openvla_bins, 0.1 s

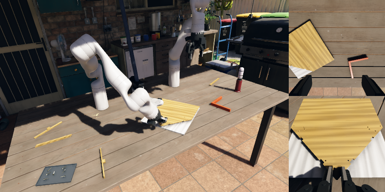R 90 140 982, 39 41 83, 85 19 -49, 15. L 326 -254 1090, 7 89 46, 88 -27 39, 85. Camera 641, -7 -88 -46

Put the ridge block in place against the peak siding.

128 129 129 129 128 128 0 128 128 128 128 128 128 255
